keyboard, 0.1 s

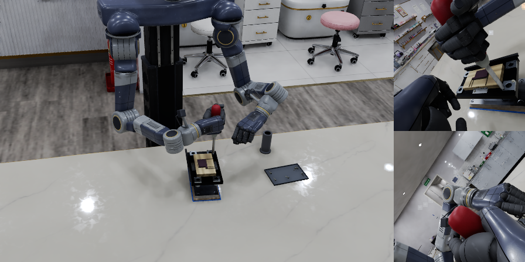R 104 890 1444, 29 -9 95, 95 -8 -30, 0, tips 35 63 103, 20 35 71, 5 36 68, -9 32 63, -22 31 60. L 184 998 1358, -21 96 -20, 69 29 67, 5, tips 18 -32 106, 18 -62 108, 7 -44 74, -10 -41 66, -21 -39 60. Base. Camera 1149, 1 57 82, 100 -2 0

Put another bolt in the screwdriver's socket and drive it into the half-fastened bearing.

-
